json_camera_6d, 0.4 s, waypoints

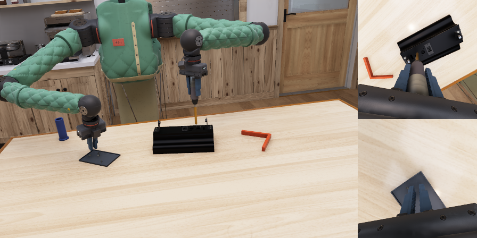R -371 119 1299, -10 82 56, 73 -32 61, 10. L 63 -110 1235, 7 92 39, -73 -22 65, 31. Base. Camera 635, -8 -92 -39
{"right": {"position": [-0.371, 0.119, 1.299], "rotation": [-0.679, -0.470, 0.565, 0.727, -0.323, 0.606], "gripper": 0.010}, "left": {"position": [0.063, -0.110, 1.235], "rotation": [-0.685, 0.330, -0.650, -0.725, -0.221, 0.652], "gripper": 0.031}, "base": [0.000, 0.000, 0.000]}

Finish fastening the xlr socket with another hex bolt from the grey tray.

{"right": {"position": [-0.371, 0.119, 1.299], "rotation": [-0.679, -0.470, 0.565, 0.727, -0.323, 0.606], "gripper": 0.010}, "left": {"position": [0.063, -0.103, 1.238], "rotation": [-0.685, 0.330, -0.650, -0.725, -0.221, 0.652], "gripper": 0.021}, "base": [0.000, 0.000, 0.000]}
